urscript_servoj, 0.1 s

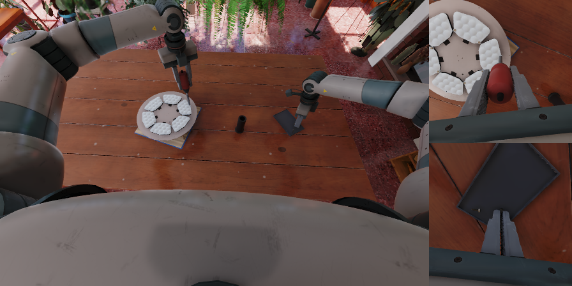R joints 72 49 -102 86 -106 76 -17, 582 -420 18, -11 -19 -98, 87 -50 0, 3. L joints 80 32 -82 95 -99 93 -88, 638 157 212, 0 0 -100, 49 -87 0, 36. Torso joints 769. Base. Camera 119 2 713, 43 2 -90, 5 -100 0
servoj([1.2636, 0.8590, -1.7832, 1.5087, -1.8420, 1.3265, -0.3003]) # right
rq_move(248) # right
servoj([1.3947, 0.5588, -1.4398, 1.6562, -1.7227, 1.6221, -1.5440]) # left
rq_move(182) # left
set_torso([0.769])
set_base([0.000, 0.000, 0.0000])

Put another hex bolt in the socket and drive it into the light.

servoj([1.2460, 0.9520, -1.7611, 1.5660, -1.8072, 1.1643, -0.3503]) # right
rq_move(242) # right
servoj([1.3974, 0.5589, -1.4385, 1.6572, -1.7206, 1.6248, -1.5432]) # left
rq_move(255) # left
set_torso([0.768])
set_base([0.000, 0.000, 0.0002])
